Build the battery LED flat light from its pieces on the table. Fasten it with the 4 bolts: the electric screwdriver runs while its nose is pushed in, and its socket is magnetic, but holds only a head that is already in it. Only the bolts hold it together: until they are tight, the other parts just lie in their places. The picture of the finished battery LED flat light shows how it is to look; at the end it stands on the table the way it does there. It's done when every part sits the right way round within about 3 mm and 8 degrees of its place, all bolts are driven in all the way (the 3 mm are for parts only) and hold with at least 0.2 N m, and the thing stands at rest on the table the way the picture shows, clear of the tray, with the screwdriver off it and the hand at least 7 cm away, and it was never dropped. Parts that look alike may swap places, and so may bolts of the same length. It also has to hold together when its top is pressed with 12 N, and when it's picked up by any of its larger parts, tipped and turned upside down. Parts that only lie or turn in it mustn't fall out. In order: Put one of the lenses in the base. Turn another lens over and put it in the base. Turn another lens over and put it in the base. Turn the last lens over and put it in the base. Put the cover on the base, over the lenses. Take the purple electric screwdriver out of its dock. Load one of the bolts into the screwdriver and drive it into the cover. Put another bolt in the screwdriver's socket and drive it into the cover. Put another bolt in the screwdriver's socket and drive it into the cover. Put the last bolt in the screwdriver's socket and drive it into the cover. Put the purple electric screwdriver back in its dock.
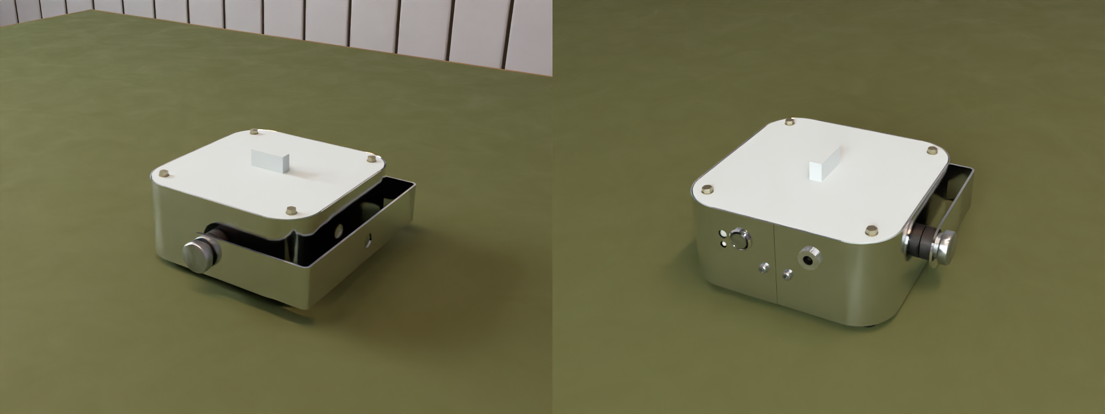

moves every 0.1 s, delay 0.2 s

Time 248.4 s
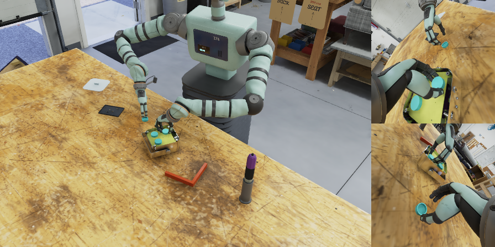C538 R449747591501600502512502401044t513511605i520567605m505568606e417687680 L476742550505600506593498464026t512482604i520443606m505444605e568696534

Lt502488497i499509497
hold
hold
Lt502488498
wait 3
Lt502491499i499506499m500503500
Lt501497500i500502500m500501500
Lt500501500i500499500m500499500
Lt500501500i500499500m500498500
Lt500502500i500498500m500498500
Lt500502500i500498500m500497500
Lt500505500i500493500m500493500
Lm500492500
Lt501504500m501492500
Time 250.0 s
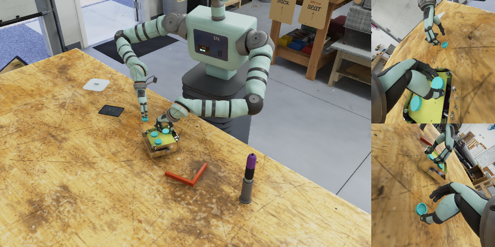C538 R449747591501600502512502401044t513511605i520567605m505568606e417687680 L476742550505600506593498463031t512485605i521441606m505441605e568696534

Lt501502500i499498500m501494500
Lt501499500
L501496500
L501493500t500498500m500500501
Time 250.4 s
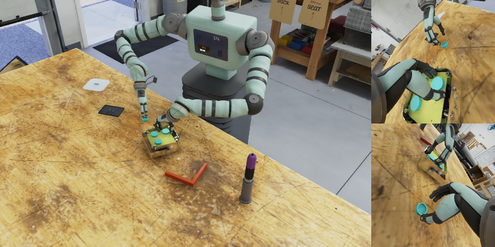C538 R449747591501600502512502401044t513511605i520567605m505568606e417687680 L476742550505600506593498463042t512489605i520435606m505432605e568696534

L500487501m500502501
L500482501m500503500
L500481500
L501481500
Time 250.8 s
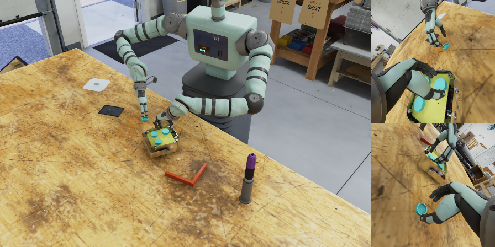C538 R449747591501600502512502401044t513511605i520567605m505568606e417687680 L476738550505600506593498463041t513487605i520435606m506432606e568694534

L501484500m500501500
L501489500
L501494500
hold
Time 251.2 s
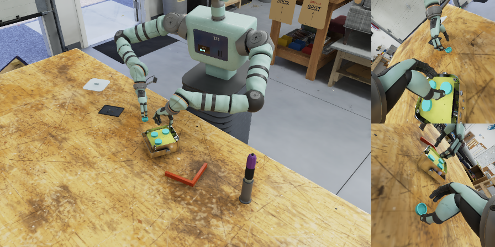C538 R449747591501600502512502401044t513511605i520567605m505568606e417687680 L476732550505600506593498463040t513487605i520435606m506434605e568690532

hold
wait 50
R501501501
R502506500
R502511500
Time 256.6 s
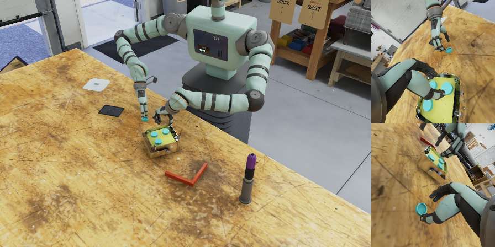C538 R449747591501600502512502401044t513511605i520567605m505568606e417687680 L476731550505600506593498463039t513487605i520435606m506435605e568690532

R501514500
R501513500
R501509501
R502505501
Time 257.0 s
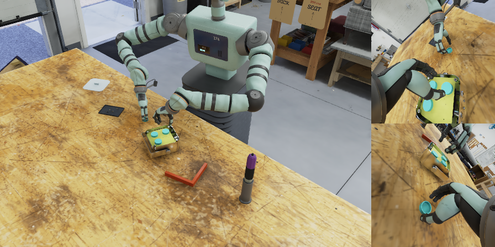C538 R449753591501600502513502401044t513511605i520567605m505568606e418690680 L476731550505600506593498463039t513487605i520435606m506435605e568690532

R502502500
R501501500
hold
hold
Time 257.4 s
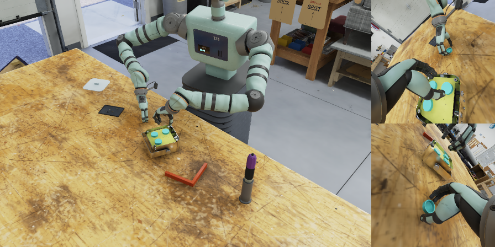C538 R450756591501600502512502401044t513511605i520567605m505568606e419693680 L476731550505600506593498463039t513487605i520435606m506435605e568690532

Rt500505500i500497500m500496500
Rt500507500i500495500m500494500
Ri500495500
Rt500505500i500495500m501494500
Rt500505500i500495500m501494500
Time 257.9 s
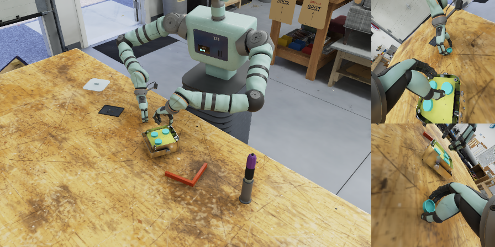C538 R450756591501600502512502401036t513516605i520564605m505564606e419693680 L476731550505600506593498463039t513487605i520435606m506435605e568690532

Ri500495500m500494500
Rt499500500i500495500m500499500
Rt500503499i500499500m500498499
Rt500508498i500498499m500496498
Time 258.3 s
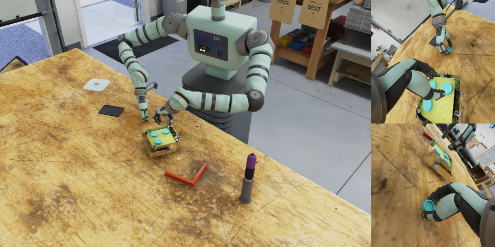C538 R450756591501600502512502401028t513518605i520559606m506559606e419693680 L476731550505600506593498463039t513487605i520435606m506435605e568690532

Rt501513497i499497499m500494498
Rt501513497i499496499
Ri499495499
hold
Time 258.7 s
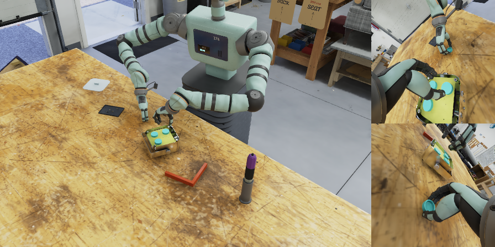C538 R450756591501600502512502401027t513520604i520559605m506559605e419693680 L476731550505600506593498463039t513487605i520435606m506435605e568690532

hold
Rm499494498
hold
hold
hold
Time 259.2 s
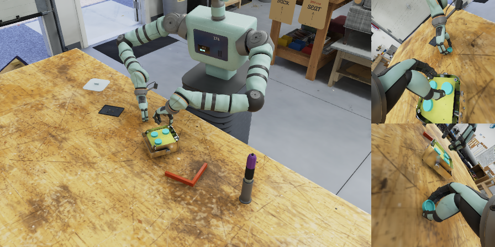C538 R450756591501600502512502401026t513520604i520559605m505559606e419693680 L476731550505600506593498463039t513487605i520435606m506435605e568690532

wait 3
Rt500511498
hold
R501496500 L502497500502499501500m500499500
R501491501 L502494499505497503500
R500484501 L504490497510494507500t500502500i500498500m500498500
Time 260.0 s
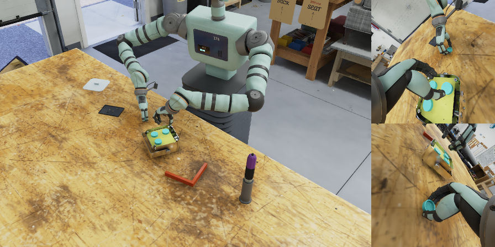C538 R450756591501600502512502401026t513520604i520559605m505559605e419693680 L476731550505600506593498464039t513487605i520435606m506435605e568690532

R500476501 L507486494515491510500
R501473498501502497500 L508485492519490512500
R503475495502504494500m501494498 L507486493520489514500
R503478492503507491500 L506487494520488514500
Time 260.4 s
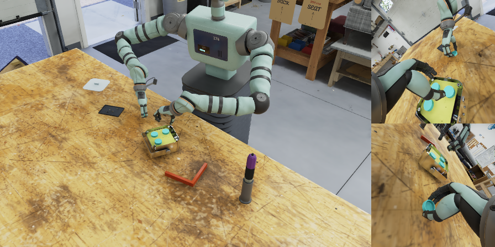C538 R449748591501600502512502401026t513520605i520559605m505559605e417689680 L477726548492597524596514474042t513488605i520433606m506433605e574693532

R503481490504509489500 L505488495521489514500
R502484489504510487500 L505489496521489514500
R501487490504511486500 L505490496521488514500
R501488491504511486500 L505490497521488514500
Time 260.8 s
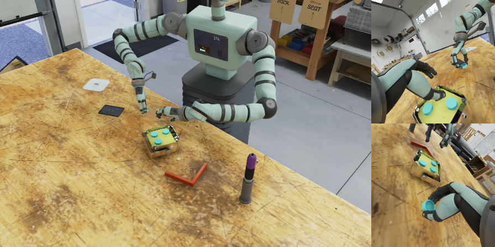C538 R451739587516598506501506400026t513520605i520559605m506559605e415684677 L478720546468581549593537499043t513489605i520433606m506433605e584702536

R501489491504511486500 L505490496520489514500
R501490491504511487500 L505490497520489514500
R501490492504511487500 L505490498521488514500
R501490492504510486500 L504490498521488514500
